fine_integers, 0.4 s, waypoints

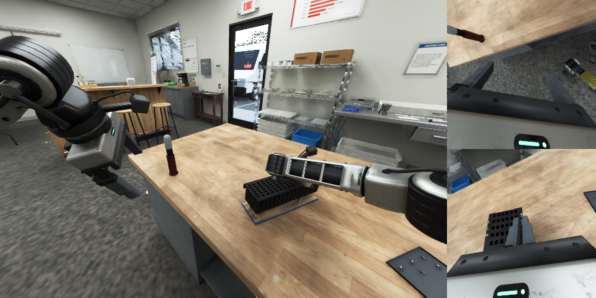R 642 -191 138, 53 -71 -46, -80 -60 1, 6. L 347 281 289, 42 0 -91, -78 -51 -36, 108. Base. Camera 129 22 478, 86 22 -45, 24 -97 0
64207,-19136,13799,21022,-10363,12672,610,34721,28073,28873,-25026,14239,-5535,10800,0,0,0

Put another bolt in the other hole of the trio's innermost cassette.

64263,-19006,13542,21033,-10390,12699,15,34707,28080,28931,-24938,14407,-5557,10800,-3,2,-1
